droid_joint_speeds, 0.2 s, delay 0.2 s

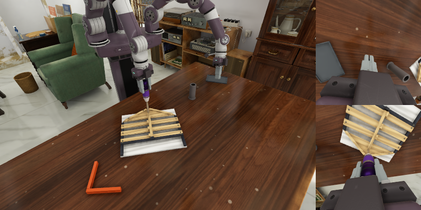R joints -15 36 20 94 1 27 -1, 466 -77 953, 4 2 -100, 26 -97 -1, 35. L joints 40 43 47 57 35 33 -50, 461 430 863, 26 -19 -95, 30 -91 27, 2. Torso joints 782. Base. Camera 1147 -329 1423, -71 33 -63, 46 89 -5

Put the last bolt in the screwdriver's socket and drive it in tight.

[0.00, 0.00, 0.00, 0.00, 0.00, 0.00, 0.00, 1.00, -0.09, -0.18, 0.05, 0.28, 0.55, 0.12, 0.72, 1.00, 0.000, 0.000, 0.000, 0.00]
